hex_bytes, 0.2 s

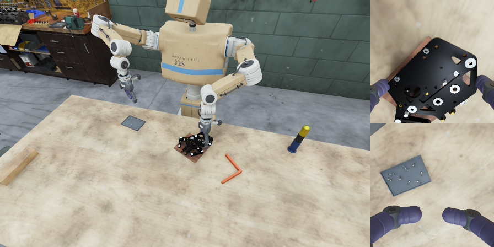R -337 664 808, 0 100 0, 61 0 -79, 21, tips 0 -19 130, 0 19 131. L 68 819 636, -5 100 0, 14 1 -99, 102, tips 0 60 146, 0 -59 147. Base. Camera 916, -3 73 68, 100 5 0

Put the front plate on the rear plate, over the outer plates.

7FD7FD801800800800D448008008008008008008008008008008008004ED8008008008008008007FF67F7FE
